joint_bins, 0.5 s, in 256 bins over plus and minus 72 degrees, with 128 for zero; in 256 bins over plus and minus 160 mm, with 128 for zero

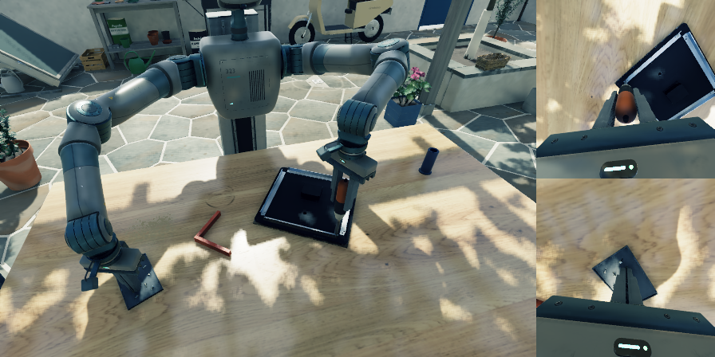R joints 95 39 -119 53 -68 77 29, 725 -451 16, -10 3 -99, -33 -94 0, 2. L joints 106 22 -107 74 -73 85 -19, 716 145 172, 0 1 -100, -92 -39 0, 36. Torso joints 597. Base. Camera 1224 -180 743, -74 17 -64, 25 97 -3

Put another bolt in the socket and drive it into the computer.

129 128 128 128 128 129 128 0 128 128 128 128 128 128 128 0 128 128 128 128
